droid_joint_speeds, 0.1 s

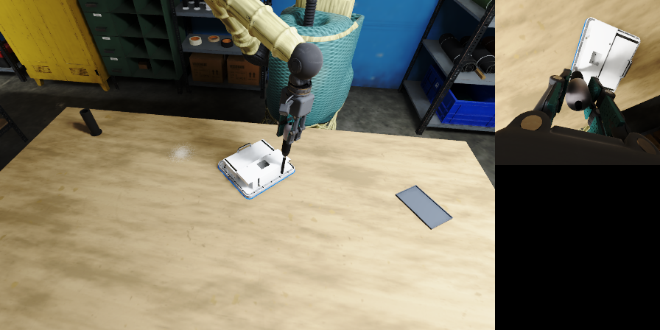R joints 139 7 65 100 -46 -74 96, 596 170 206, 4 -5 -100, -37 -93 3, 32. Torso joints 394. Base. Camera 1216 382 750, -59 -34 -73, -50 87 -1

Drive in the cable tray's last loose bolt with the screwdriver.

[0.01, 0.00, 0.01, -0.03, 0.02, -0.02, -0.02, 0.80, 0.001, 0.000, 0.000, 0.00]
